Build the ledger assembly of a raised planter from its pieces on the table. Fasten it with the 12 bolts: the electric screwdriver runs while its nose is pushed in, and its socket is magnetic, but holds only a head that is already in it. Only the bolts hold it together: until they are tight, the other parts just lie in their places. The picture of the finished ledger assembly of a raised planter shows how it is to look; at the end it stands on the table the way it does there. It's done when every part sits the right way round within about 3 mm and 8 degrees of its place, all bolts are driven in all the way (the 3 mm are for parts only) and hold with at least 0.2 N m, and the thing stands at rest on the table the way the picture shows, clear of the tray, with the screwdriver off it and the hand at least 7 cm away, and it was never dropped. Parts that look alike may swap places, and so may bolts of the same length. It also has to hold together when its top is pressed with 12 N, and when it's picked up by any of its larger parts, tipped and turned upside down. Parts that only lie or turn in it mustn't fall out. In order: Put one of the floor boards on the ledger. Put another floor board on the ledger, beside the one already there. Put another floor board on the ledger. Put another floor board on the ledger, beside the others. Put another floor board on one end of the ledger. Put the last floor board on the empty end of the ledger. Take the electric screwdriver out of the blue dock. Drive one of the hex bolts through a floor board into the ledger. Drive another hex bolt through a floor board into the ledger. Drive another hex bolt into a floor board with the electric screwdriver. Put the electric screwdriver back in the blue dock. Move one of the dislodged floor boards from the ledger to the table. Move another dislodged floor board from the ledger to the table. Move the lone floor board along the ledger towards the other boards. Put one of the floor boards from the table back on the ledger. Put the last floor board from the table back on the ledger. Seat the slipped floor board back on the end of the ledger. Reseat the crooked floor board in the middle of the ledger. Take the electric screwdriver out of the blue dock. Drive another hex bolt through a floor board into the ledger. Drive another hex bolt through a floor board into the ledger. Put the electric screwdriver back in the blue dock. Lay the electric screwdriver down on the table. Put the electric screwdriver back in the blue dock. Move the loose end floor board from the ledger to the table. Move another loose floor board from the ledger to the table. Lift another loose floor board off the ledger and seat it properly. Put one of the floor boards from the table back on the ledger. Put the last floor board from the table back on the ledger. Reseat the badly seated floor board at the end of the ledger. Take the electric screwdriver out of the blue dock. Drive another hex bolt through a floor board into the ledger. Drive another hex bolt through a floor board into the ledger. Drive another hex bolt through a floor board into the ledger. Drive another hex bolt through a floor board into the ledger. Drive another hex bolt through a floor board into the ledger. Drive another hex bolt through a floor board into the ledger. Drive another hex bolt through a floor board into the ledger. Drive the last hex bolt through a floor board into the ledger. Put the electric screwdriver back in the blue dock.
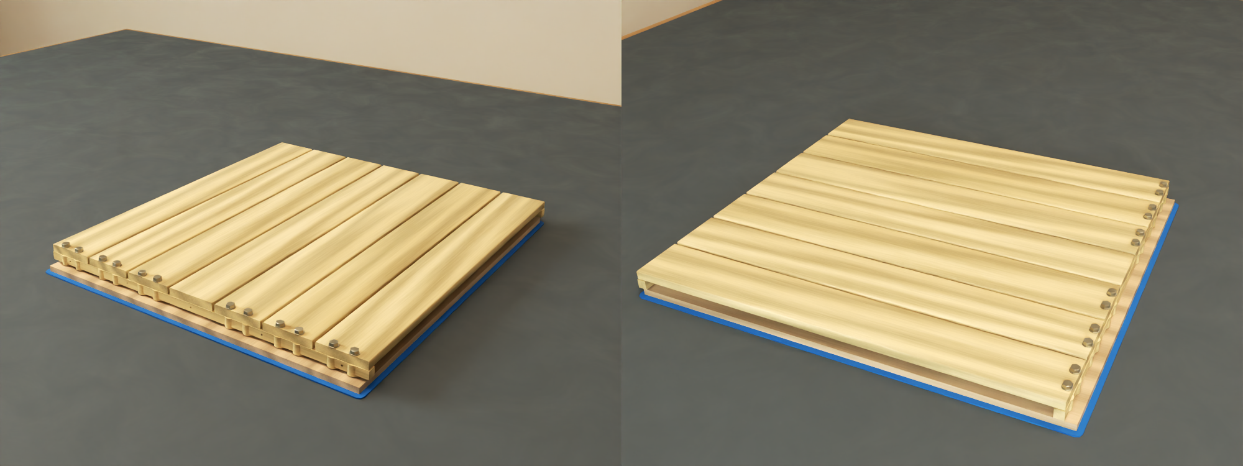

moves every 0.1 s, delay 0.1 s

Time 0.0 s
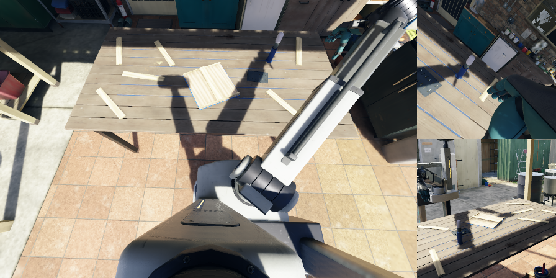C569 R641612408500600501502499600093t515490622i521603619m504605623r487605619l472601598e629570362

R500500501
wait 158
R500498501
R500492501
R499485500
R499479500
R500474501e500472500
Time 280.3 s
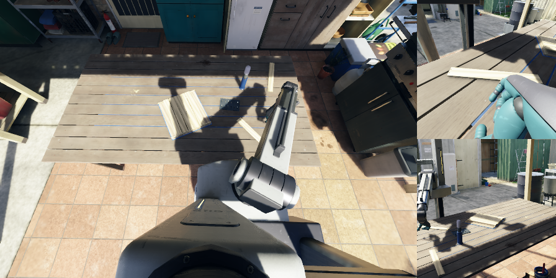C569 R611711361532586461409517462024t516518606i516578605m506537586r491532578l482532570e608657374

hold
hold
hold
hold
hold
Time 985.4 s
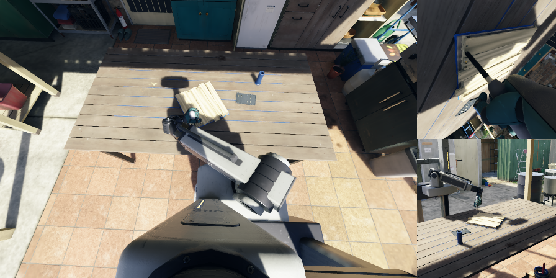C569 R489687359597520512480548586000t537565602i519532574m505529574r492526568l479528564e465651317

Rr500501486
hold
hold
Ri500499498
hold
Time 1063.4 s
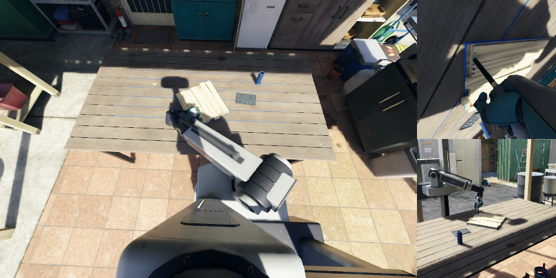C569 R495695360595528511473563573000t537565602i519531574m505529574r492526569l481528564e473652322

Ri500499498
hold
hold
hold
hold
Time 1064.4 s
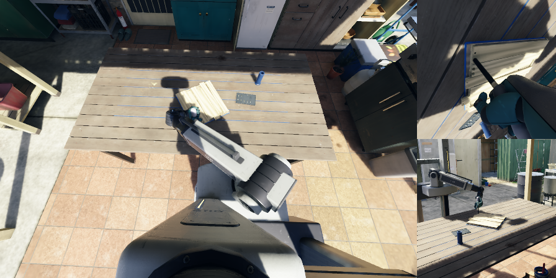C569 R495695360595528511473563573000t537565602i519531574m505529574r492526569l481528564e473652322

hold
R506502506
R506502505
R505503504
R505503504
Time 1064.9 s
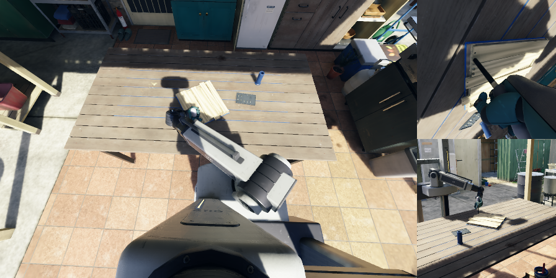C569 R495695360595528511473563573000t537565602i519532573m505529574r492526569l481528564e473652322

R504502503
R504502502
Rt497505497i500498498
hold
hold
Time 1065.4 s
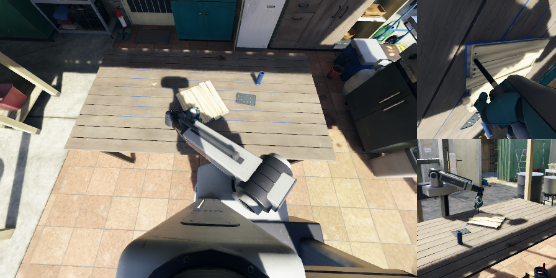C569 R494695359596528510474563573000t537566601i519532574m505529574r492526569l481528564e472652322

hold
hold
Ri501499497
hold
hold
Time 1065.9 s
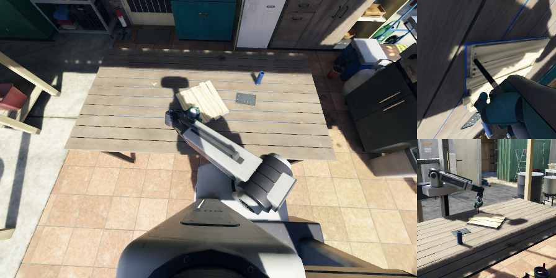C569 R494695359596528509475563573000t537566601i519532574m505529574r492526569l481528564e472652322

hold
hold
hold
R504502503i500498497
R504502502
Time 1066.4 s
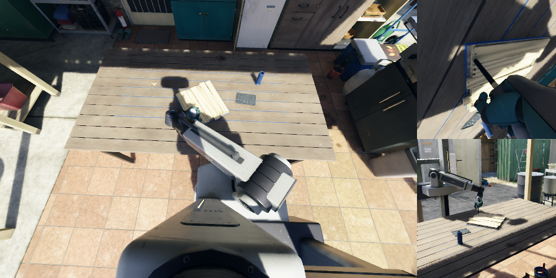C569 R494695359596528509475563573000t537566601i519532574m505529574r492526569l481528564e472652322

R503502501t497504498
R503502500
R503501500
R503501499
R503501499
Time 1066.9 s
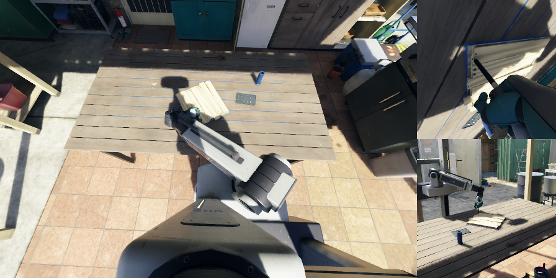C569 R494695358596528508475563573000t537566601i519531574m505529574r492526569l481528564e472652321

hold
hold
hold
Ri499499497
hold
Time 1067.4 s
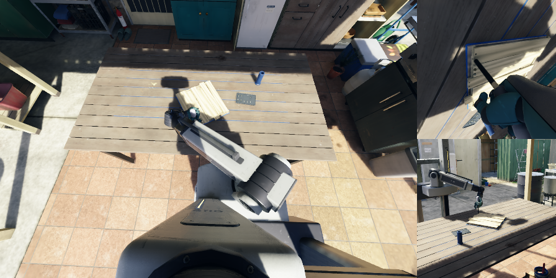C569 R494695358596528507476563574000t537566602i519532574m505529574r492526569l481528564e471652321

hold
Ri500498497
hold
R502501501
hold
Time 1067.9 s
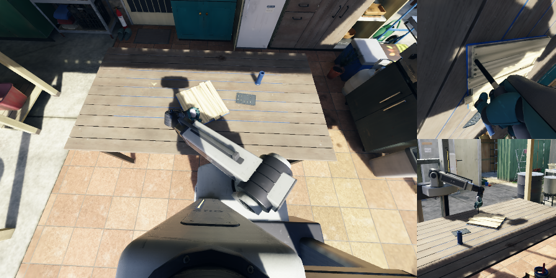C569 R494695358596528507476564573000t536566602i519532574m505529574r492526569l481528564e471652321

R502500500i501498496
R501500500
hold
R500499500t498503499
hold
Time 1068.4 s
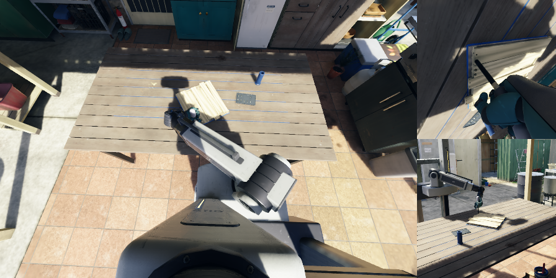C569 R494695357596527507477564573000t536566601i519532574m505529574r492526569l481528564e471652321

R500499501
hold
hold
hold
hold
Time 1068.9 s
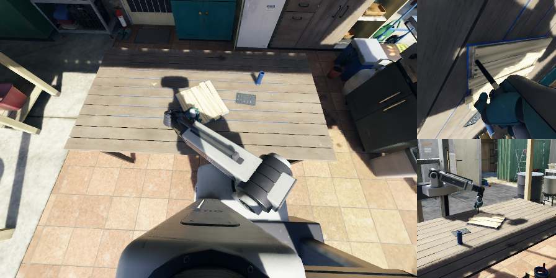C569 R493695357596526507477564573000t536566602i519532574m505529574r492526569l481528564e470652321

hold
hold
Rt498502498
hold
R501500501
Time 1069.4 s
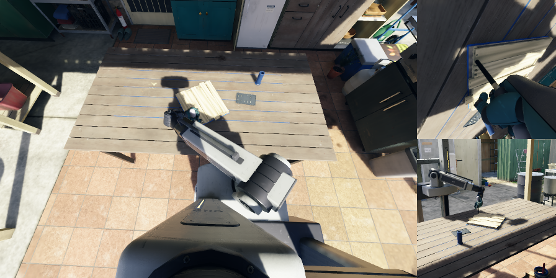C569 R493695357596526507477565573000t536566601i519532574m505529574r492526569l481528564e470652321

R501501500
Rt498502500i501498496
Rt498501500
hold
R500500501t498501500
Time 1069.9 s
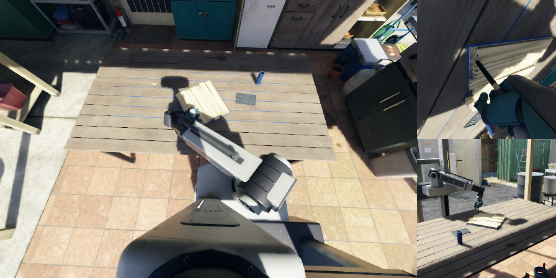C569 R493695357596527506477565573000t536565602i519531574m505529574r492526569l481528564e470652321

Rt498501500
hold
Rt498501500
hold
hold
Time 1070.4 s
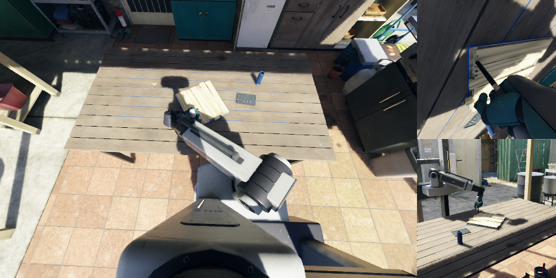C569 R489692360596527506477565573000t536564602i519531574m505529574r492526569l481528564e466649324

hold
hold
Rt498501499
hold
Ri501499496
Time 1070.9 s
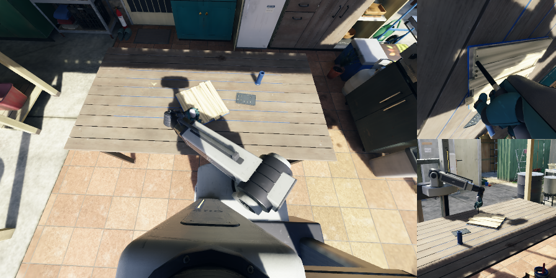C569 R493695357596527507477565573000t536564602i519531574m505529574r492526569l481528564e470652321

hold
hold
R501499501499500501500i501500496
hold
hold
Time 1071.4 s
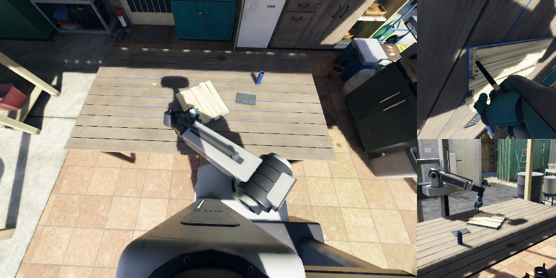C569 R493695357596527507477565572000t536564602i519531574m505529574r492526569l481528564e470652321

hold
hold
hold
hold
hold
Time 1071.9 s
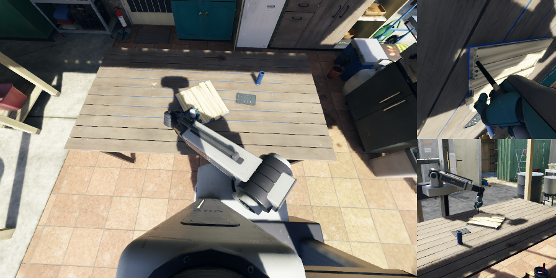C569 R489692360596527507477565572000t536564602i519532574m505529574r492526569l481528564e466649324

hold
hold
hold
hold
hold
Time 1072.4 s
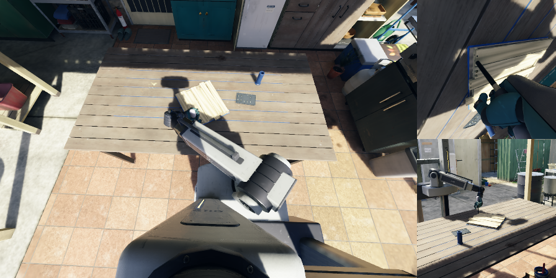C569 R489692360596527507477565572000t536564602i519532574m505529574r492526569l481528564e466649324

hold
hold
hold
hold
hold
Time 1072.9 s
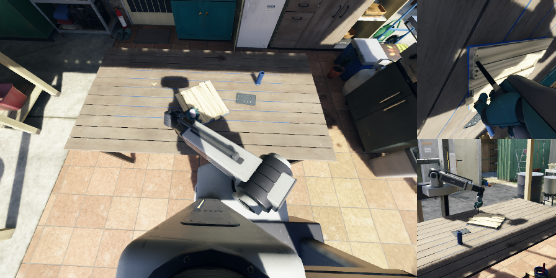C569 R489692360596527507477565572000t536564602i519532574m505529574r492526569l481528564e466649324

hold
hold
hold
Ri500498495
hold
